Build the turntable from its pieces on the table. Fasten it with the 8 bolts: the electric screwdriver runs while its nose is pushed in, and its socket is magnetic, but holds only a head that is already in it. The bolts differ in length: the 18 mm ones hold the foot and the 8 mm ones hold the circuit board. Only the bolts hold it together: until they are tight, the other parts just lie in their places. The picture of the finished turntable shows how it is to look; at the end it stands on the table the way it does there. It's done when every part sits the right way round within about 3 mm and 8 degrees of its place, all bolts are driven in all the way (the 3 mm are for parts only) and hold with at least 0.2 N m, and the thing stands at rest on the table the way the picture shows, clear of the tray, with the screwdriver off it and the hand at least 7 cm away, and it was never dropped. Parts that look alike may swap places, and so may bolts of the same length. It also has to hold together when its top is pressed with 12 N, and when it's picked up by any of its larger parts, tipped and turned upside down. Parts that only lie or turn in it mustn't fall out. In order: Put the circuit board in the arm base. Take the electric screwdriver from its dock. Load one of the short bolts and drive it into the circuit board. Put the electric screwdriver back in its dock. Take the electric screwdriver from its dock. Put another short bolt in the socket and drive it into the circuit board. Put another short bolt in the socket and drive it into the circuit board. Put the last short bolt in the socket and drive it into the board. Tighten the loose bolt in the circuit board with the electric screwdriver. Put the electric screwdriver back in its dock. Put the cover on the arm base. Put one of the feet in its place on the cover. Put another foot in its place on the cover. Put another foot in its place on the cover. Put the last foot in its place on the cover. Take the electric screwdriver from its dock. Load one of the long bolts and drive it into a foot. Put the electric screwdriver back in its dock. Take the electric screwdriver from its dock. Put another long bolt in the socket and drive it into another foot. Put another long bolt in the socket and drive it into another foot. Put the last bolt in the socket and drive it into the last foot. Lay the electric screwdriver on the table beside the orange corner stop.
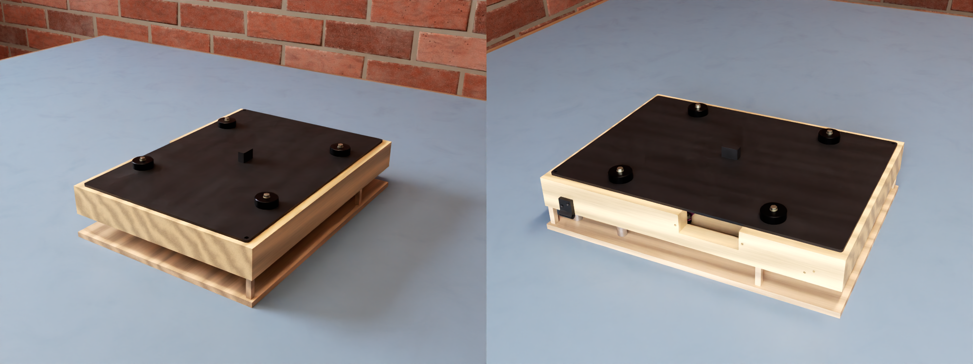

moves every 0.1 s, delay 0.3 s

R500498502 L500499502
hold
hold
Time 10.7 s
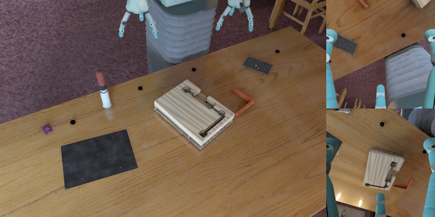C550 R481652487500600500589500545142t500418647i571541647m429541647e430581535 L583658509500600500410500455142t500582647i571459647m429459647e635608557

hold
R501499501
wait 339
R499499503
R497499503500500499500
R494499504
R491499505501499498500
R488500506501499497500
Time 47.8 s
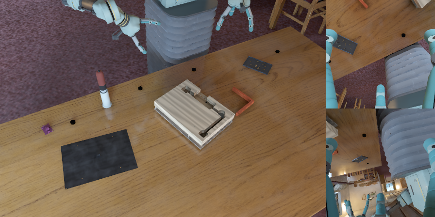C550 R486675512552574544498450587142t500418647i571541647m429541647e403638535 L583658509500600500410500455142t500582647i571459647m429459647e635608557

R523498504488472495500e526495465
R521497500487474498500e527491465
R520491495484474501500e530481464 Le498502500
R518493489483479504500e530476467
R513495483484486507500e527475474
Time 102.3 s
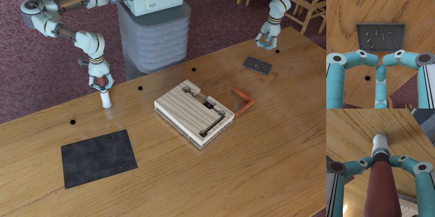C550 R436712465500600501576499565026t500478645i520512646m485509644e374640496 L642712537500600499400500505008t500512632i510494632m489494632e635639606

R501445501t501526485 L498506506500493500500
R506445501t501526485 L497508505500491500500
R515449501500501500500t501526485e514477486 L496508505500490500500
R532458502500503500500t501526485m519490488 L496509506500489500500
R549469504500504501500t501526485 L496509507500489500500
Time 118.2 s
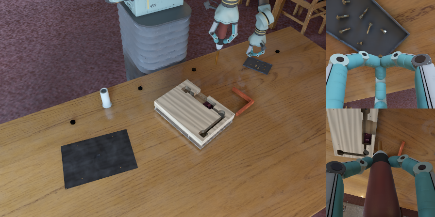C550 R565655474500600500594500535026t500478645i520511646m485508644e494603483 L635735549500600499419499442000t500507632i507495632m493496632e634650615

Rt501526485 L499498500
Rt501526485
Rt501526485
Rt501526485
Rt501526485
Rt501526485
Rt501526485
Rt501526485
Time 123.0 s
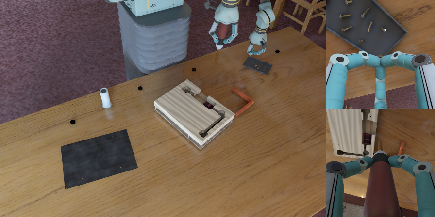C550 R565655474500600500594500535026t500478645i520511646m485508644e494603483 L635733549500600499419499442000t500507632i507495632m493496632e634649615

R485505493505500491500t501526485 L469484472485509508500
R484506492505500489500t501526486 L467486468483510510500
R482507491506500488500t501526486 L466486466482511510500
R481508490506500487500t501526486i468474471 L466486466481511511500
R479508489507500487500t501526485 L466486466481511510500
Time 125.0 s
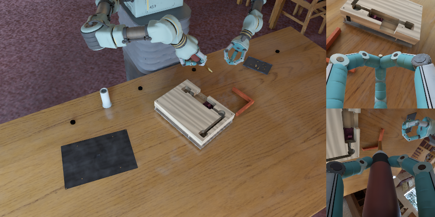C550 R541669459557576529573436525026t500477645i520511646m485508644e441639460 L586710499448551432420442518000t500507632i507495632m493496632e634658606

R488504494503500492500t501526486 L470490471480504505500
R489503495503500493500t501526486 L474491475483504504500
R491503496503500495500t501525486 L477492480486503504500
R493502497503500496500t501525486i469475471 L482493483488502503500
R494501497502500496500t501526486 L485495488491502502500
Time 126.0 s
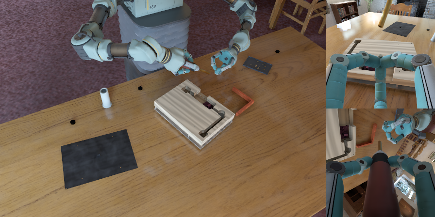C550 R534673454570561536559422518026t500477645i520510646m484508644e429652462 L566702479437512424429450550000t500507632i507495632m493496632e624687592

Rt501526486
Rt501526486
Rt501526486
Rt501526486i469475472
Rt501526486
Rt501526486
Rt501526486
Rt501526486
Rt501526486
Rt501526486
Rt501526486
Rt501526486
Rt501526486
Rt501526486
Rt501526486
Rt501526486
Rt501526486
Rt501526486
Rt501526486
Rt501526486
Rt501526486
Rt501526486
Rt501526486
R500497502t501526486
R504494504498499502500t501526486
R509490506496497505500t501526486
R515484509492495509500t501526486
R521480512490493512500t501526486
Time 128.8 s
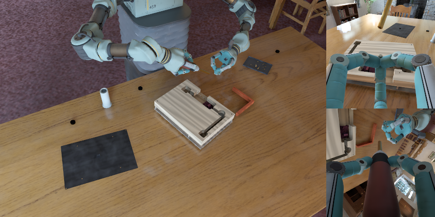C550 R534673454570561536559422518026t500477645i520510646m484508644e429652462 L566702479436511424430450551000t500507632i507495632m493496632e623689592

R526477515488491514500t501526486
R528476517487490516500t501526486
R529477519486490516500t501526486
R530480520486490517500t501526486
R531483522486490517500t501526485
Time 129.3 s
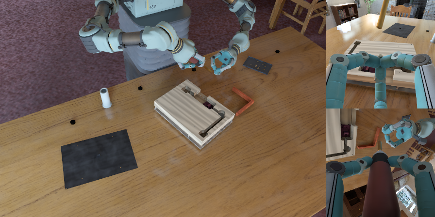C550 R541668457558574534567433532026t500477645i520510646m484508644e439642460 L566702479436511424430450551000t500507632i507495632m493496632e623689592

R531486522486490517500t501526485
R531487524486490516500t501526485
R530490524486490516500t501526486
R530493524486490516500t501526486
R528496524487490515500t501526486
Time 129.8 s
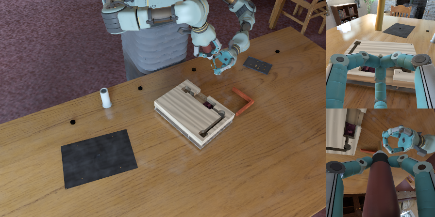C550 R553662465534591525574458553026t500477645i520510646m484508644e462624463 L566702479436511424430450551000t500507632i507495632m493496632e623689592

R526498523488491514500t501526485
R522499521490492512500t501526485
R518500518491494510500t501526485
R514500515492495508500t501526485
R510499512494496506500t501526485
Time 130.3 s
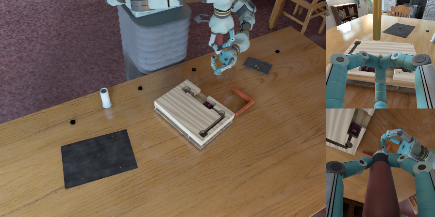C550 R565661474511599511572485568026t500477645i520510646m484508644e486611475 L566702479436511424430450551000t500507632i507495632m493496632e623689592

R506498509496497504500t501526485
R503498506t501526485
R500498503499499501500t501526485
Rt501526485
R498498501t501526485
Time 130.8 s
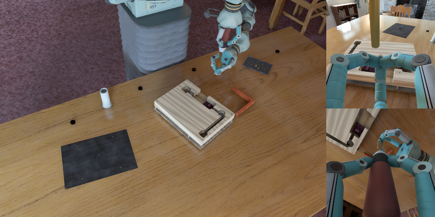C550 R570661479500600502568499573026t500477645i520510646m484508644e498608485 L566702479436511424430450551000t500507632i507495632m493496632e623689592

Rt501526485m517490489
Rt501526485
Rt501526485
Rt501526485
Rt501526485
Rt501526485
Rt501526485i469475473
Rt501526485
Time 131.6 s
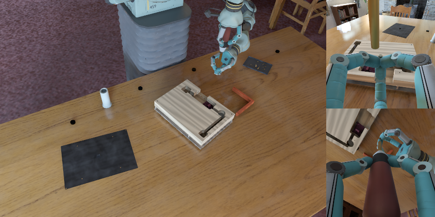C550 R571662479499600501567499574026t500477645i520510646m484508644e500607486 L566702479436511424430450551000t500507632i507495632m493496632e623689592

Rt501526485m517489489
Rt501526485
Rt501526485
Rt501526485
Rt501526485
Rt501526485
Rt501526485
Rt501526485
Rt501526485
Rt501526485
Rt501526485
Rt501526485
Rt501526485
Rt501526485
Rt501526485
Rt501526485
Rt501526485
Rt501526485
Rt501526485
Rt501526485
R497499501t501526485
R496501503t501526485
R494504504t501526485m518489489
R494505504t501526485i470476473
R495506503500501500500t501526485
R497505502t501526485
R498505502t501526485
Rt501526485
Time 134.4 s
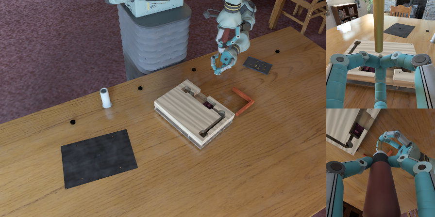C550 R570663480499600501567499574026t500477645i520510646m484508644e498608485 L566702479436511424430450551000t500507632i507495632m493496632e623689592

Rt501526485
Rt501526485
Rt501526485
Rt501526485
Rt501526485
Rt501526485
Rt501526485
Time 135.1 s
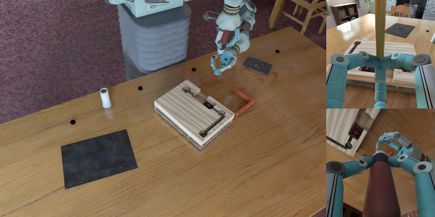C550 R569665480499600501568499573026t500477645i520510646m484508644e498609484 L566702479436511424430450551000t500507632i507495632m493496632e623689592

Rt501526485
Rt501526485
Rt501526485
Rt501526485
Rt501526485
Rt501526485
R497498500t501526485
R496498500t501526485
Rt501526485
Rt501526485m518489488
Rt501526485
Rt501526485i470476474
Rt501526485
Rt501526485
Rt501526485
Rt501526485
Rt501526485
Rt501526485
Rt501526485
Rt501526485
Rt501526485
Rt501526485
R498498500t501526485
Rt501526485
R497498500t501526485
Rt501526485
Rt501526485
Rt501526485
Rt501526485m518488488
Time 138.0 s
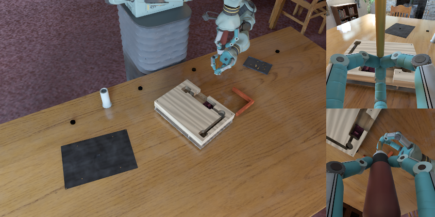C550 R569665480499600501568499573026t500477645i520510646m484508644e498609483 L566702479436511424430450551000t500507632i507495632m493496632e623689592

Rt501526485
Rt501526485
Rt501526485
Rt501526485
Rt501526485
Rt501526485
Rt501526485
Rt501526485
Rt501526485
Rt501526485
Rt501526485
R498497501t501526485
Rt501526485
Rt501526485
Rt501526485
Rt501526485
Rt501526485
Rt501526485
Rt501526485
Rt501526485
Rt501526485
Rt501526485
Rt501526485
Rt501526485
Rt501526485
Rt501526485
Rt501526485
R498498501t501526485
R498500501t501526485
R499501501t501526485
Rt501526485
Rt501526485m519488488
R498498501t501526485
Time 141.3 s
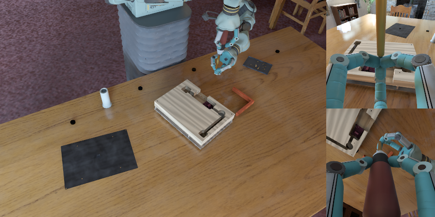C550 R569665480499600501568499573026t500477645i520510646m484508644e497609483 L566702479436511424430450551000t500507632i507495632m493496632e623689592

Rt501526485
R497495501t501526485
R497492501t501526485
R498489501t501526485
R498486501t501526485 Li495503497
R498484501t501526485 Lt500496498m504503497
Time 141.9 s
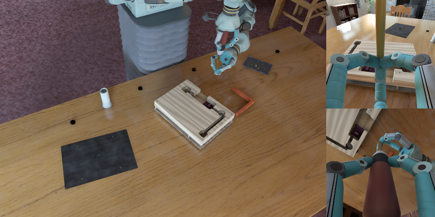C550 R569666480499600501568499573026t500477645i520510646m484508644e498610483 L566702479436511424430450551000t500507632i507495632m493496632e623689592

R498482501t501526485 Lt500496497i494504496m505503496
R498482501t501526485 Lt500495497i493504495m506504496
R498484501t501526485 Lm506504495
Rt501526485
Rt501526485
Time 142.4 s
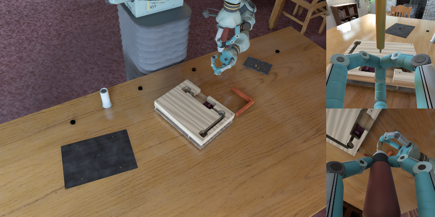C550 R569661480499600501568499573026t500477645i520510646m484508644e498607485 L566702479436511424430450551000t500507632i507496632m494496632e623689592

Rt501526485
Rt501526485
Rt501526485
Rt501526485
Rt501526485
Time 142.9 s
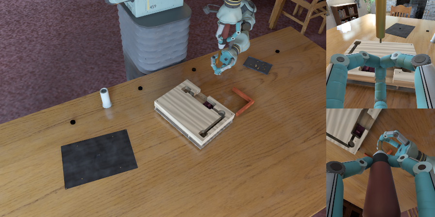C550 R569658480499600501568499573026t500477645i520510646m484508644e498605486 L566702479436511424430450551000t500507632i507496632m494496632e623689592

Rt501526485
Rt501526485
Rt501526485
Rt501526485
Rt501526485m519488487
Rt501526485i470477475
Rt501526485
Rt501527485
Rt501527485
Rt501526485
Rt501526485
Rt501526485
Rt501527485
Rt501527485
Rt501527485
R497496502t501526485 L500499502502499501500t500496497i494504495m505503496
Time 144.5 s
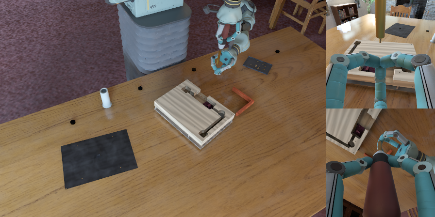C550 R569658480499600501568499573026t500477645i520511646m484508644e498605486 L566702479436511424430450551000t500507632i507496632m494496632e623689592

R497494502t501526485 L503500503506498502500t500499499i497502498m502501499
R497493501t501527485 L509502506510497504500t500504500i502499500m496498501
R497495499500501500500t501527485 L513503509515496505500t500505500i503498500m495498501
R497498497t501527485 L517505513518495507500
R496502496500503500500t501526485 L519505514521494508500m498499500
R495505495500503500500t501526485 L521506515522494509500
R494507494500504500500t501527485 L522506514522493509500
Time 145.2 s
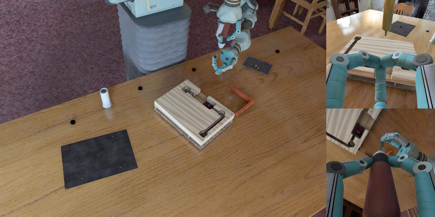C550 R569657480499600501568499573026t500477645i520511646m484508644e498604486 L568703480438515423430445546002t500509632i508496632m492496632e625685593

R494508494500503500500t501527485 L523506515522493509500
R493509494500504500500t501527485 L523506515523493508500
R493510494500504500500t501526485 L523506515523493508500e508469503
R492511493500505500500t501526485 L523506515522492508500
R492511491500505500500t501527485 L522506515522491508500
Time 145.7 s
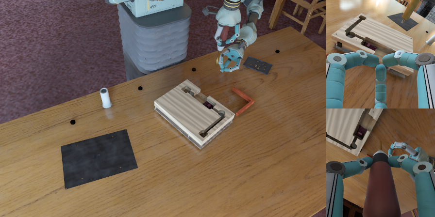C550 R568659477499600502571499570026t500477645i520511646m484508644e497606485 L578707486442531425436426519008t500512632i510494632m490494632e631671596

R492513490499505500500t501527485 L522506515521490508500
R492513490499505500500t501527485 L521505515521489507500
R491513490500506500500t501526485 L522505514521488507500
R491513490500506500500t501526485 L522505514521487506500
R491514490500506500500t501527485 L522506515521487506500
